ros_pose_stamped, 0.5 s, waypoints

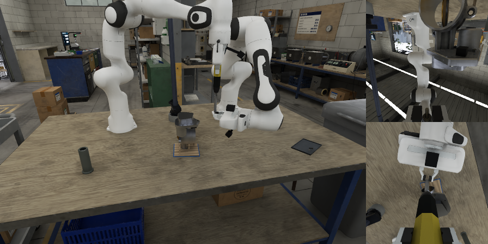R 439 113 1168, 0 0 -100, 90 -43 0, 30. L 443 120 959, -57 -82 0, 82 -57 0, 11. Camera 1310 -239 1325, -89 20 -40, 22 98 -1
right_pose: {position: {x: 0.4390, y: 0.1131, z: 1.1681}, orientation: {x: -0.845, y: -0.535, z: 0.000, w: 0.002}}
right_gripper: {position: 0.0301}
left_pose: {position: {x: 0.4430, y: 0.1196, z: 0.9590}, orientation: {x: 0.625, y: 0.327, z: -0.629, w: 0.326}}
left_gripper: {position: 0.0114}

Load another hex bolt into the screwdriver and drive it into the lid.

right_pose: {position: {x: 0.4325, y: 0.0820, z: 1.1942}, orientation: {x: -0.845, y: -0.535, z: -0.001, w: 0.001}}
right_gripper: {position: 0.0000}
left_pose: {position: {x: 0.4552, y: 0.1488, z: 0.9451}, orientation: {x: 0.644, y: 0.328, z: -0.611, w: 0.325}}
left_gripper: {position: 0.0147}
